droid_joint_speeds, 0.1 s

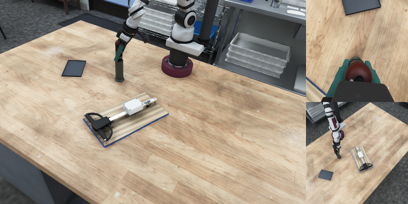R joints 26 12 135 -49 29 81, 263 -200 890, 8 -35 -93, -97 -23 0, 32. Camera 1030 378 1448, -68 -33 -66, -50 86 8

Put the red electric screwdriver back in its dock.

[0.03, 0.04, -0.02, 0.01, -0.04, 0.00, 0.30]
